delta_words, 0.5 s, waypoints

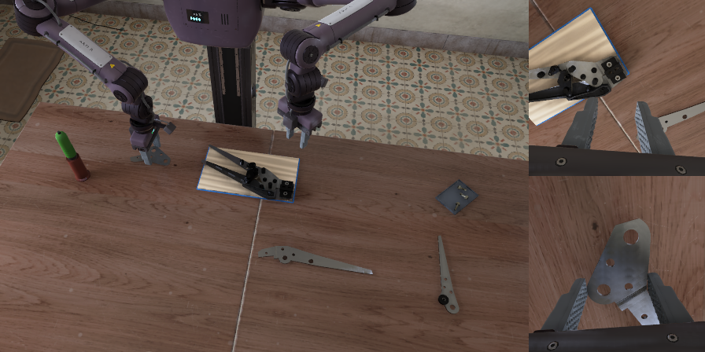R -336 1088 862, 0 100 0, -23 0 -97, 62. L 97 915 776, 0 100 0, 71 0 -70, 38. Base. Camera 1170, 1 81 58, 100 -1 0

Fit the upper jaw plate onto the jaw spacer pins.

R left 1 up 9 near 1 tipaway 1 cw 1 close 10 L right 0 tipaway 0 B500500500
